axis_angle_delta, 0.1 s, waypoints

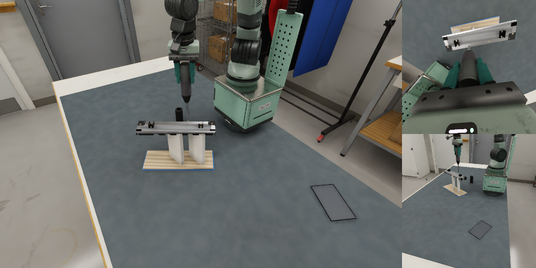R 364 62 1140, -1 0 -100, 84 -55 -1, 37. Camera 703 676 1482, -42 -64 -65, -84 55 0

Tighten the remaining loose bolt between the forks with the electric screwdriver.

position: -0.2 0.0 -1.2; rotation: -0.36 -0.92 -0.17 0.1; gripper: 2.7
